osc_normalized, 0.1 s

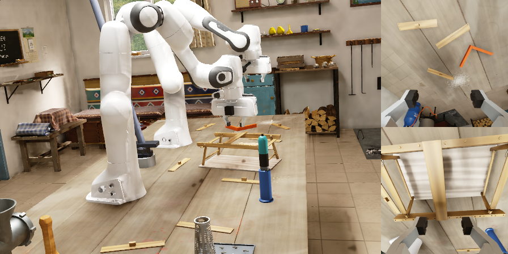R 429 -13 181, -1 -1 -100, 94 -33 0, 52. L 460 533 292, 0 0 -100, -85 52 0, 80. Camera 720 -1784 579, -26 94 -22, 97 24 -9

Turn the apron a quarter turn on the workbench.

[-0.010, 0.019, -0.035, 0.006, -0.005, 0.030, -0.30, 0.001, 0.009, -0.002, 0.002, 0.000, 0.005, -1.00]
